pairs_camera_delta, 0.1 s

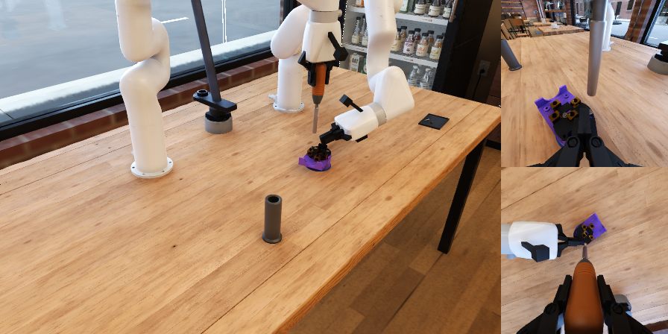R 192 -257 1154, 1 87 50, -91 21 -35, 34. L 237 -90 1251, -90 43 -6, -29 -49 82, 0. Camera 645, 0 -86 -51

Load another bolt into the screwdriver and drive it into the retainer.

R: position x=+1 y=-9 z=-4 rotation rx=+0.0 ry=-0.1 rz=+0.1 grip=-34 | L: position x=+0 y=+2 z=+1 rotation rx=+0.1 ry=+0.0 rz=-0.5
